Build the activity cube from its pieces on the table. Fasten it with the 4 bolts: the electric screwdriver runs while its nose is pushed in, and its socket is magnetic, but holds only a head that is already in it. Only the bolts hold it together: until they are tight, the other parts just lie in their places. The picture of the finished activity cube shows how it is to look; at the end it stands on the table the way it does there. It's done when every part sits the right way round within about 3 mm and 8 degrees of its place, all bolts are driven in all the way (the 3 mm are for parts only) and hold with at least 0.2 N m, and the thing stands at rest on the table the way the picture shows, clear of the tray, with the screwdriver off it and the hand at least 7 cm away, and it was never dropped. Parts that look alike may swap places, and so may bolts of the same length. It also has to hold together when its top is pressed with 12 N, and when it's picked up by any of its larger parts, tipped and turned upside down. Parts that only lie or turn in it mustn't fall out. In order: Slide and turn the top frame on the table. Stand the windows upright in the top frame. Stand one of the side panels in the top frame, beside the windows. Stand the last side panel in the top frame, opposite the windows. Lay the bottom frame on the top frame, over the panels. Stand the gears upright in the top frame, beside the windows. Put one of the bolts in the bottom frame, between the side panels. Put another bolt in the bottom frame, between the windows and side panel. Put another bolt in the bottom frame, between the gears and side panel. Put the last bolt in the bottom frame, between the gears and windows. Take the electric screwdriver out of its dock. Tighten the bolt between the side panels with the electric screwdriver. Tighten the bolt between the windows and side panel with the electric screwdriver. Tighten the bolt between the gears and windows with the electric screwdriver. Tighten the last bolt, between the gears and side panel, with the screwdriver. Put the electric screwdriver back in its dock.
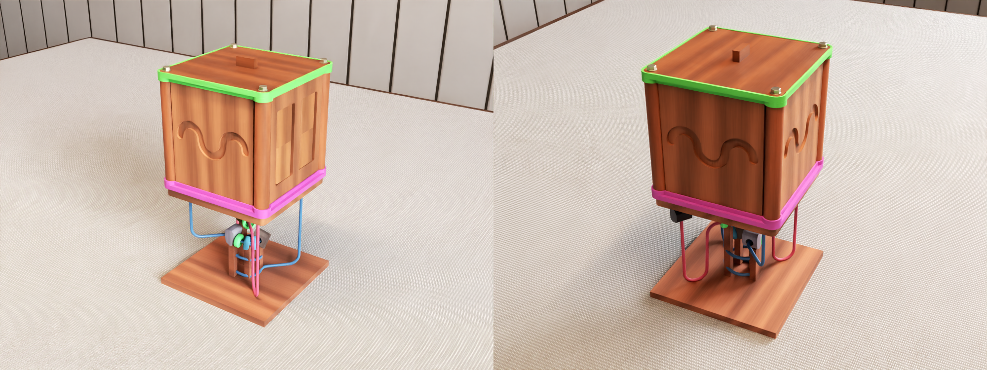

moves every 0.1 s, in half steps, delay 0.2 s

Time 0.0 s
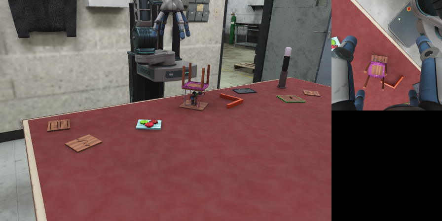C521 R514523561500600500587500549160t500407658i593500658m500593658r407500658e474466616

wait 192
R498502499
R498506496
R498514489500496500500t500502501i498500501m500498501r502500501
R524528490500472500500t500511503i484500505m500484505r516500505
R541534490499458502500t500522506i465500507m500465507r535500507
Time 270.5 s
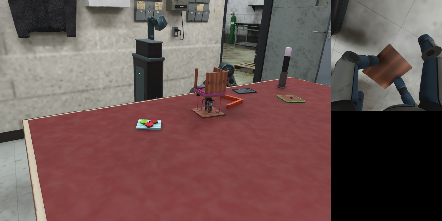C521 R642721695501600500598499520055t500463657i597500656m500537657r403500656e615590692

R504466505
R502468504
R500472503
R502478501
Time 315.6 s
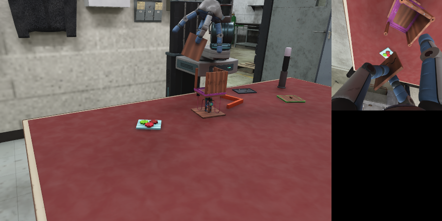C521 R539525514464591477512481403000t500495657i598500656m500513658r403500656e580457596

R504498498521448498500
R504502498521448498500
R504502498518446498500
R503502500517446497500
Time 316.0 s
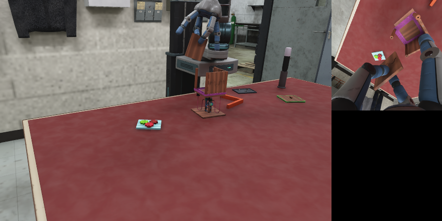C521 R540524514471594481545495411000t500495657i598500656m500513658r403500656e577457593

R503502500515446496500
R504504498515446496500
R501504498515446496500
R501504498513446495500m500477486
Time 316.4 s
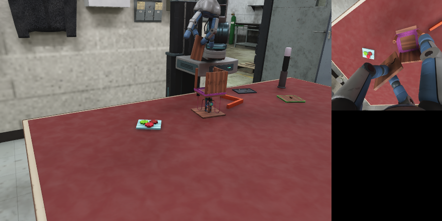C521 R541525514480597484576505435000t500495657i598500656m500513658r403500656e573457592

R501504498511444495500
R503506500509444494500
R504506498507446493500
R502506497507446493500
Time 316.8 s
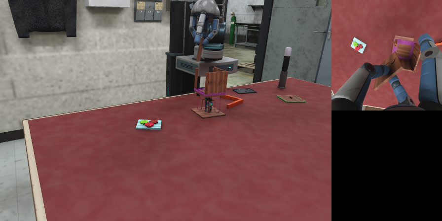C521 R542526513490599489597507477000t500495657i598500656m500513658r403500656e568457589

R501508498506448492500
R500514500506454492500
R500518500505466493500
R500520500501478496500
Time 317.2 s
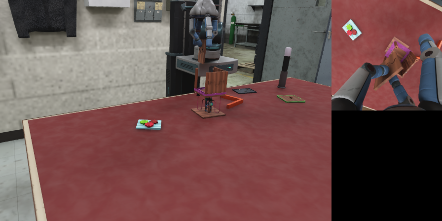C521 R543528513499600492598503518000t500495657i598500656m500513658r403500656e563458587

R500516500500490497500
R500512500
R498506499500500500500
hold
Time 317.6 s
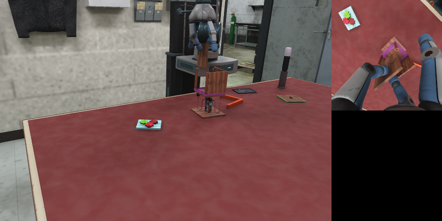C521 R543532513503600494593499536000t500495657i598500656m500513658r403500656e560458585

hold
hold
hold
hold
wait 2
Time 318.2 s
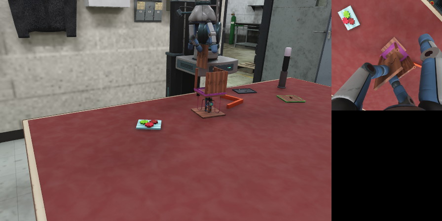C521 R543532513503600494593499536000t500495657i598500656m500513658r403500656e560458585

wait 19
Rt500513492
hold
hold
hold
hold
hold
hold
hold
hold
hold
hold
hold
hold
hold
hold
hold
hold
Rt500514492
R501504498500500497500
R501506498
R500510500500498497500m500477487
R502510501500498497500
R502510501
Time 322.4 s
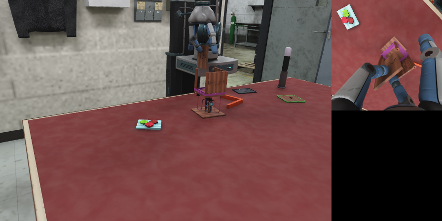C521 R543533513504600494593498536000t500495657i598500656m500513658r403500656e560458585

R499508502
R499504502
R499500502
R499500502502500501500
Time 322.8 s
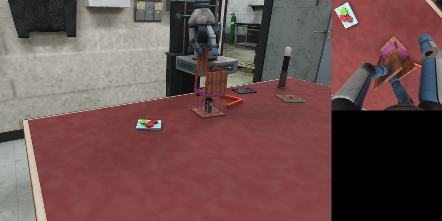C521 R543535513505600494593497537000t500495657i598500656m500513658r403500656e559458584

R501504498506500502500
R503506495506500502500
R503506495506500502500
R502506497506500502500
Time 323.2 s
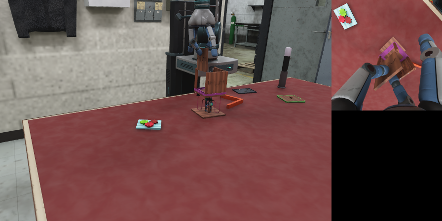C521 R543536513505600497593497537000t500495657i598500656m500513658r403500656e559459584

R501506496505500503500
R502510497503500502500
R501514498
R500522500
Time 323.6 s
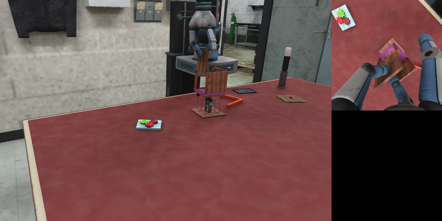C521 R543537512503600500593497536000t500495657i598500656m500513658r403500656e559459580

R498528499502500497500
R493534495504500491500
R486538492505500482500
R483538493509500477500
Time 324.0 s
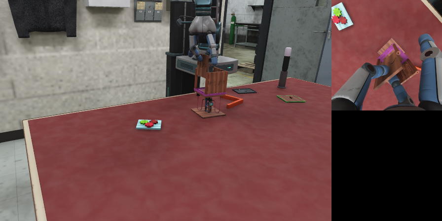C521 R543543512505600502593495537000t500495657i598500656m500513658r403500656e559460578

R482538495510500475500
R480540493508500474500
R480540493508502474500
R483534496508502479500
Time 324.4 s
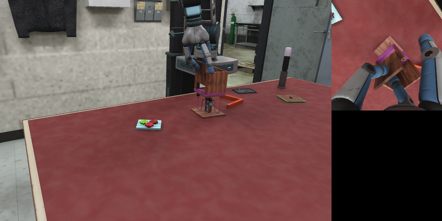C521 R541551510520598508591478536000t500495657i598500656m500513658r403500656e549465570

R490526498504500483500
R494514498502500490500
R497506500
hold
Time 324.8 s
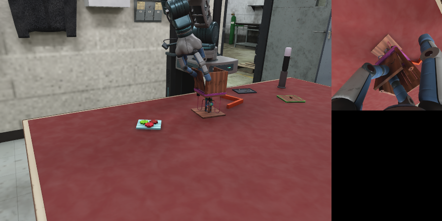C521 R538557509534593513587464534000t500495657i598500656m500513658r403500656e537473561

hold
Re492498501
hold
hold
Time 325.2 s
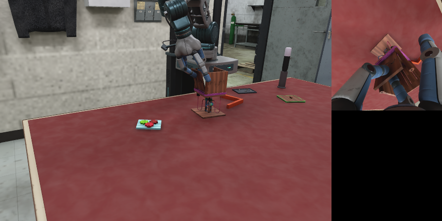C521 R538558509535593513586463534000t500495657i598500656m500513658r403500656e535475560

hold
hold
hold
R502502501497502500500
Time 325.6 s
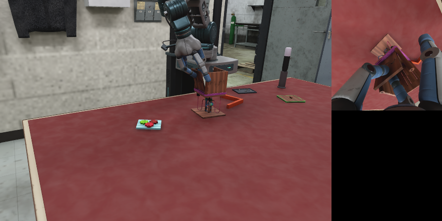C521 R538558509535593513586463534000t500495657i598500656m500513658r403500656e534474561

R502504501
R502504501497502500500
R500506500
R498504499
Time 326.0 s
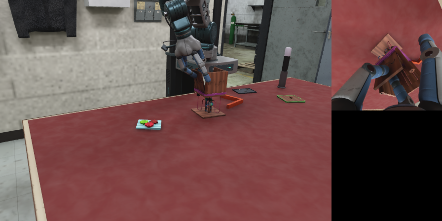C521 R538558510535593512587463533000t500495657i598500656m500513658r403500656e535473562

R497502498
R496500499
R496500499
R500500500498500503500
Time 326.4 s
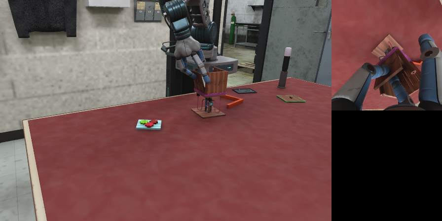C521 R538559509535593511587464533000t500495657i598500656m500513658r403500656e535473562

R504498501497500508500
R510496502498500510500
R509496504495500514500
R509496504494500515500
